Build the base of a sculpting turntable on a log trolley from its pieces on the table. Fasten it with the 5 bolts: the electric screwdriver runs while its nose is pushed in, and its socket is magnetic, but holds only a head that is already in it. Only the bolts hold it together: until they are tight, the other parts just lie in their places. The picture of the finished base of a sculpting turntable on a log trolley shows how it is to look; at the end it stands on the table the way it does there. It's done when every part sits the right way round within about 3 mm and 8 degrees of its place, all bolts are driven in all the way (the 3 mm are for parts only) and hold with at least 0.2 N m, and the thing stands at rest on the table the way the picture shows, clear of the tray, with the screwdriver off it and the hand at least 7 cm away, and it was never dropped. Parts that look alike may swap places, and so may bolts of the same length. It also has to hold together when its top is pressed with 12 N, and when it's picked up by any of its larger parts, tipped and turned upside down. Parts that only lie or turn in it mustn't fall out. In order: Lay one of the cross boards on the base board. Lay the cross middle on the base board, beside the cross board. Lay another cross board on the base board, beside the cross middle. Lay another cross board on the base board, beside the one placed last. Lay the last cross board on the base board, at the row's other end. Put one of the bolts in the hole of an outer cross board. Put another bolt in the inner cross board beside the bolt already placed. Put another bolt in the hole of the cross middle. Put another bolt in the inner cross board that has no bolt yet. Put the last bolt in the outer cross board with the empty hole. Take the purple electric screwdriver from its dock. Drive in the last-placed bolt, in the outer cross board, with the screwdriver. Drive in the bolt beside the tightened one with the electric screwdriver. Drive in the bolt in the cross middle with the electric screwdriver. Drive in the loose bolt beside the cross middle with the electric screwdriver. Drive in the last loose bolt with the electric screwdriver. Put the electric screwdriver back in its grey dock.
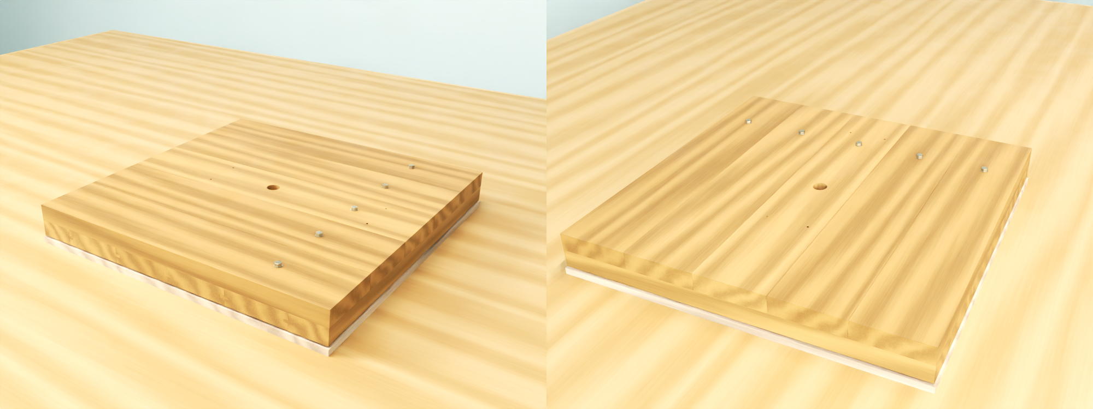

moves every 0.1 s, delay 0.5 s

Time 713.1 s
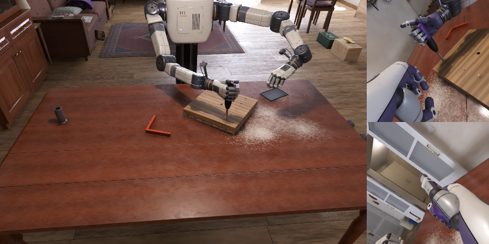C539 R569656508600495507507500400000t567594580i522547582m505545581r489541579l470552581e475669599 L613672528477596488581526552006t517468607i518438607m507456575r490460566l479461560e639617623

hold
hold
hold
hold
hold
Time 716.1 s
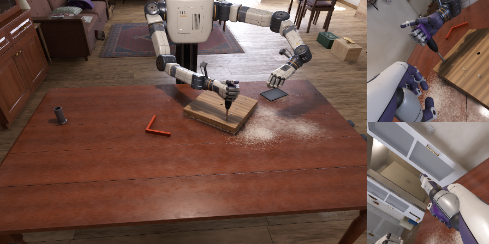C539 R569656508600495506506500400000t567594580i521547582m505545581r489541579l470552581e476669599 L613672528477596488581526552006t517468607i518438607m507456575r490460566l479461560e639617623

hold
hold
hold
hold
hold
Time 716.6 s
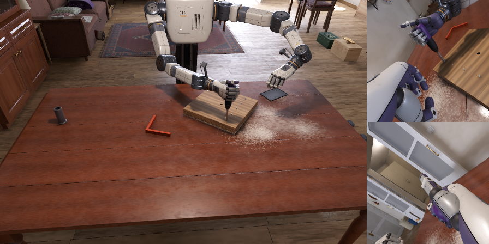C539 R569656508600495507507500400000t567594580i521547582m505545581r489541579l470552581e476669599 L613672528477596488581526552006t517468607i518438607m507456575r490460566l479461560e639617623

hold
hold
hold
hold
hold
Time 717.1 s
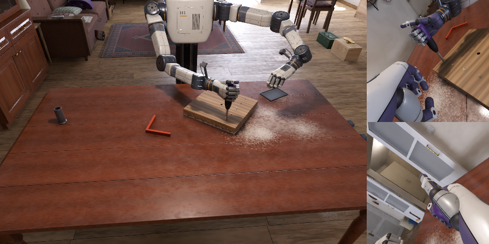C539 R569656508600495506506500400000t567594580i521547582m505545581r489541579l470552581e476669599 L613672528477596488581526552006t517468607i518438607m507456575r490460566l479461560e639617623

hold
hold
hold
hold
hold
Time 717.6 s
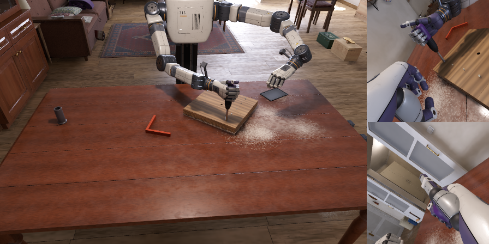C539 R569656508600495506506500400000t567594580i521547582m505545581r489541579l470552581e476669599 L613672528477596488581526552006t517468607i518438607m507456575r490460566l479461560e639617623

hold
hold
hold
hold
hold
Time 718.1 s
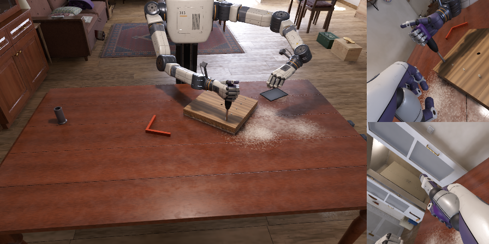C539 R569656508600495506506500400000t567594580i521547582m505545581r489541579l470552581e476669599 L613672528477596488581526552006t517468607i518438607m507456575r490460566l479461560e639617623

hold
hold
hold
hold
hold
